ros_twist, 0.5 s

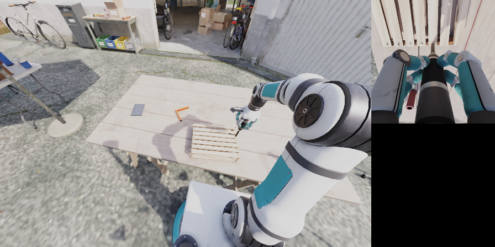R 557 -36 979, 3 1 -100, 68 -73 2, 29, tips 0 -22 145, 22 -7 145, 13 19 145, -14 17 144, -20 -7 145. Base. Head 13 51. Camera 16 204 1577, 61 14 -78, 22 -97 0

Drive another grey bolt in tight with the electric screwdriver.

twist: {linear: {x: 0.011, y: -0.004, z: 0.003}, angular: {x: 0.02, y: 0.08, z: 0.00}}
gripper: {position: 0.014}
thumb: {thumb_x: 0.000, thumb_y: 0.000, thumb_z: 0.002}
index: {index_x: 0.000, index_y: -0.003, index_z: -0.001}
middle: {middle_x: 0.000, middle_y: 0.000, middle_z: 0.000}
ring: {ring_x: 0.000, ring_y: 0.002, ring_z: 0.000}
little: {little_x: -0.002, little_y: 0.002, little_z: 0.000}
cmd_vel: {linear: {x: 0.000, y: 0.000}, angular: {z: 0.000}}
head: {pan: 0.00, tilt: 0.00}
